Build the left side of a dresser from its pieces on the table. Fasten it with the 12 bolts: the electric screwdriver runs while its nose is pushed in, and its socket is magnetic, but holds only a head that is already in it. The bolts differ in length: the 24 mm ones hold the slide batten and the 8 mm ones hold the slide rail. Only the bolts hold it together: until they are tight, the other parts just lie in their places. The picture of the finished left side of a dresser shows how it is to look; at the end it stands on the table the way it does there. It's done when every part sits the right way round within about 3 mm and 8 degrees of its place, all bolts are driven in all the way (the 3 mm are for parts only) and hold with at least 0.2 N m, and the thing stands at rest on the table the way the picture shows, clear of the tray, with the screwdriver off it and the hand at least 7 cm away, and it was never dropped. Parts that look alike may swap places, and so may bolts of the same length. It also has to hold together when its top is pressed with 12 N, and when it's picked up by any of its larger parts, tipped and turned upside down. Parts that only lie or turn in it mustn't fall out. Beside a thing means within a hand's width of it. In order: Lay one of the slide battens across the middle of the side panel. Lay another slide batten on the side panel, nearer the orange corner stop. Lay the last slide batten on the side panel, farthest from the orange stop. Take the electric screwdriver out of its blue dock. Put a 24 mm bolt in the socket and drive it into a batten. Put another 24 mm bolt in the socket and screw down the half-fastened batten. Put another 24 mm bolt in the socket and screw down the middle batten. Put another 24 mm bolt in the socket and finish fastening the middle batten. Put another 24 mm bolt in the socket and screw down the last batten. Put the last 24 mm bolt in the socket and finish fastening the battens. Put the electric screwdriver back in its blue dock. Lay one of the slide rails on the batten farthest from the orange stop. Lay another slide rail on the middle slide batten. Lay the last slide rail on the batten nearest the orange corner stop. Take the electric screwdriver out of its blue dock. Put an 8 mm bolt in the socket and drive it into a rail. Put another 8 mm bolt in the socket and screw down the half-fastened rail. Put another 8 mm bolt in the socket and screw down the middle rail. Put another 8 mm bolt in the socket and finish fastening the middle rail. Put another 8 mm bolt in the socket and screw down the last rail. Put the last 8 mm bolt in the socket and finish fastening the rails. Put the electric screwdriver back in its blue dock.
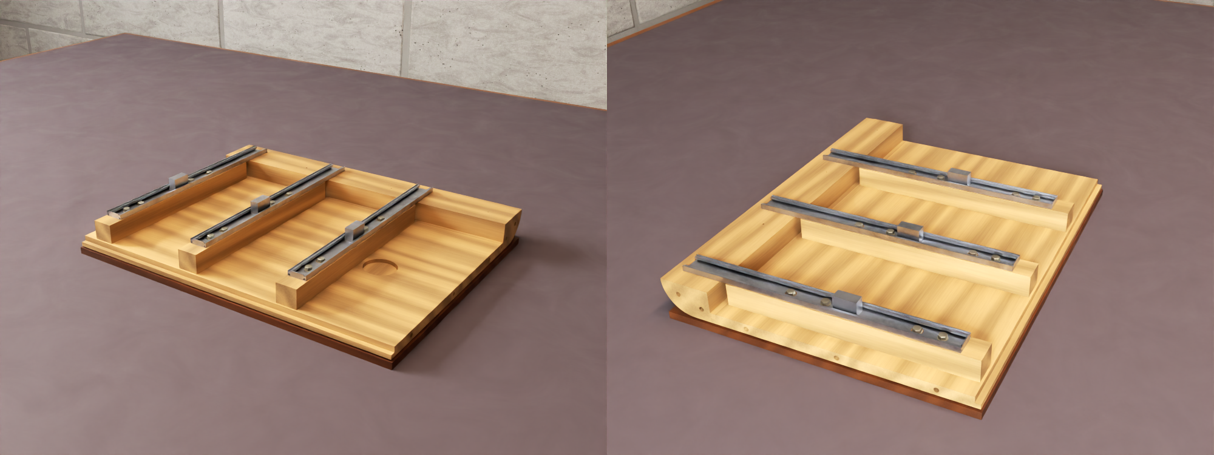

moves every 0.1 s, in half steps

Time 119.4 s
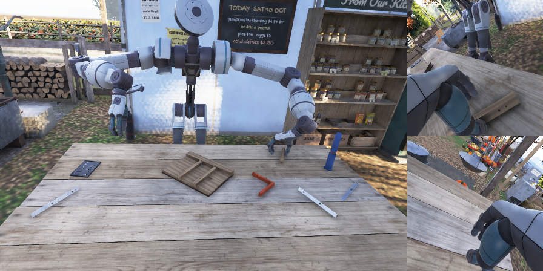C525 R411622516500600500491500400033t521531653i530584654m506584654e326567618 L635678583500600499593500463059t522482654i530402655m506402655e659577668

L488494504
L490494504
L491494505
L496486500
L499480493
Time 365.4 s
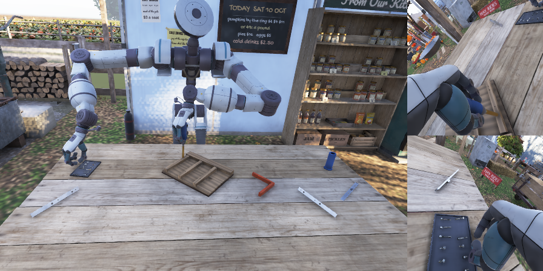C525 R344679527506600500441503419000t524545633i527572635m508554593e319563640 L484645547518598501542491591022t522470653i534427654m510429654e602596574

hold
L498504499
hold
L501504498
L501504498
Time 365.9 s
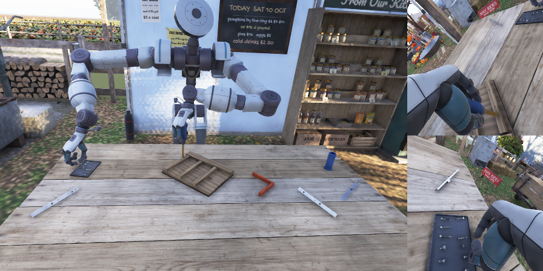C525 R344679527506600500441503419000t524545633i527572635m508554593e319563640 L484645547518598501542491591022t522470653i534427654m510429654e601596574

L501504496
hold
L502504501
hold
L501506503
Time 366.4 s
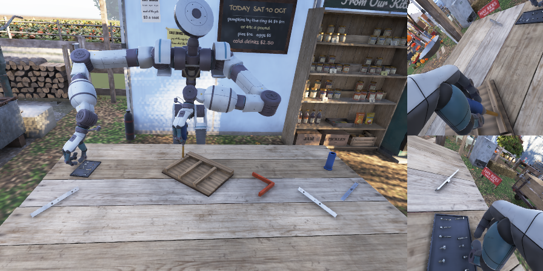C525 R344679527506600500441503419000t524545633i527572635m508554593e319563640 L484645547518598502542491591021t522470653i534427654m510429654e602596574

hold
L500506500
hold
hold
L500506500
